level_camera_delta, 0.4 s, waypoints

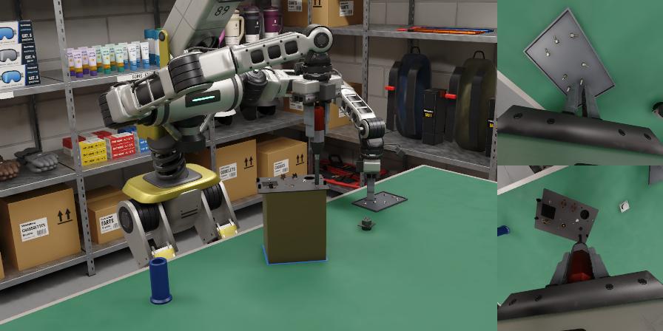R 146 336 1338, 0 100 0, 81 0 59, 33. L 345 631 1683, 0 100 0, -18 0 -98, 9. Base. Camera 1420, -1 30 95, 100 4 0

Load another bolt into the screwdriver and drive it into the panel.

R497499502500500500490 L500500500500500500501 B500500500
